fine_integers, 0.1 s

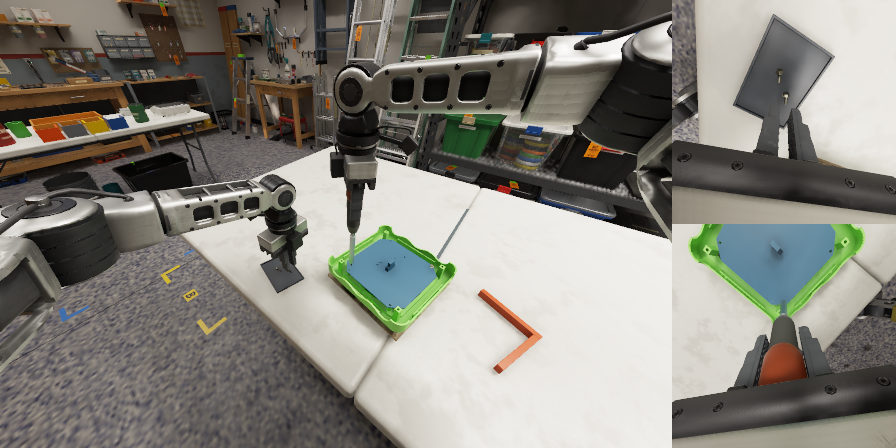R 495 -83 229, 1 0 -100, -100 0 -1, 35. L 532 70 46, 0 1 -100, 73 -68 0, 11. Base. Head -6 38. Camera 126 -9 483, 78 -8 -62, -10 -99 0
49453,-8258,22901,-22203,22177,-99,3458,53208,7042,4565,-28785,-12478,-51,1101,0,0,0,-1035,6639

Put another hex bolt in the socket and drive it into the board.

49403,-7990,21981,-22212,22183,-103,39,53170,7129,3035,-29061,-11809,-48,1101,-1,-6,-3,-1052,6639
